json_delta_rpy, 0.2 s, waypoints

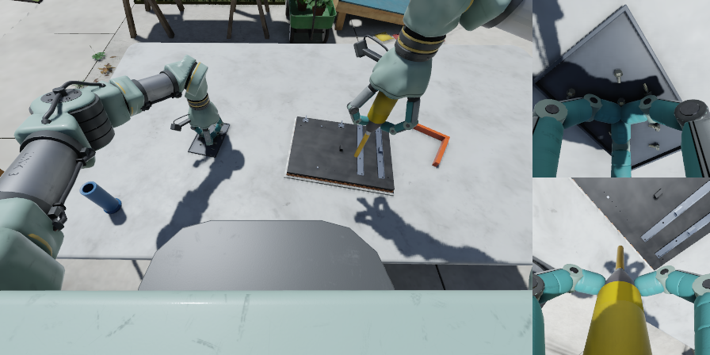R 442 -226 1013, -2 0 -100, 12 -99 -1, 28, tips 0 -24 132, 18 11 132, -18 11 132. L 613 187 764, -1 0 -100, 32 95 0, 0, tips 0 7 133, 7 -4 133, -6 -4 133. Base. Head 0 59. Camera 96 -1 1366, 52 0 -86, 0 -100 0

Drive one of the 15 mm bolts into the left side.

{"right": {"position": {"x": 22.5, "y": 77.6, "z": 9.0}, "rotation": {"roll": 6.2, "pitch": 1.9, "yaw": -9.4}, "grip": 0.09, "thumb": {"thumb_x": 0.0, "thumb_y": 19.8, "thumb_z": -14.8}, "index": {"index_x": -25.5, "index_y": -15.5, "index_z": -23.6}, "middle": {"middle_x": 26.9, "middle_y": -14.2, "middle_z": -22.1}}, "left": {"position": {"x": 0.0, "y": 0.5, "z": 37.6}, "thumb": {"thumb_x": 0.0, "thumb_y": -4.6, "thumb_z": -3.0}, "index": {"index_x": -5.9, "index_y": 3.2, "index_z": -4.0}, "middle": {"middle_x": 5.8, "middle_y": 3.9, "middle_z": -4.6}}, "base": {"forward": 0.1, "left": -0.5, "turn_left": 0.0}}
